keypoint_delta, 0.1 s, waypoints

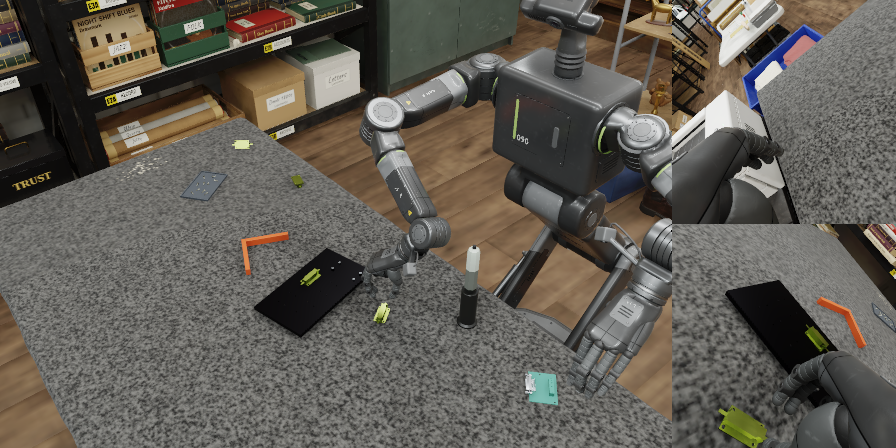R 54 1092 1128, -1 100 0, -94 -1 34, 30, tips 14 24 125, 23 69 125, 6 69 126, -10 40 66, -21 39 60. L 378 840 687, 0 100 1, 80 -1 60, 96, tips 15 12 123, 21 -106 124, 4 -106 125, -13 -107 122, -28 -104 102. Base. Camera 1155, -3 61 79, 100 5 0

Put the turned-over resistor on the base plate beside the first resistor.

R498511494507501499498501502t500501500i500501500m500500500r500501500l500501499 L500500501500500499500500499t500500500 B500500500
